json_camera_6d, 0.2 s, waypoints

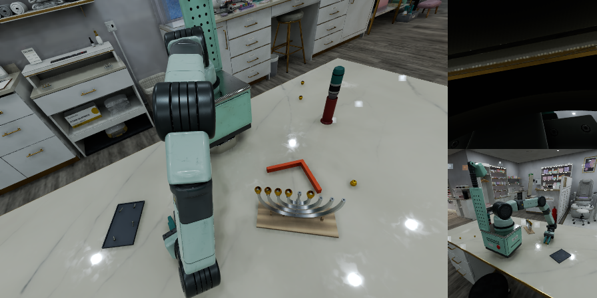R -143 211 615, -41 -19 89, -85 45 -29, 25. Camera 1330, -15 -72 -68
{"arm": {"position": [-0.143, 0.211, 0.615], "rotation": [0.343, 0.873, 0.347, -0.846, 0.448, -0.290], "gripper": 0.025}}

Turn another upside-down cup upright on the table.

{"arm": {"position": [-0.142, 0.212, 0.613], "rotation": [0.370, 0.881, 0.294, -0.845, 0.451, -0.287], "gripper": 0.030}}
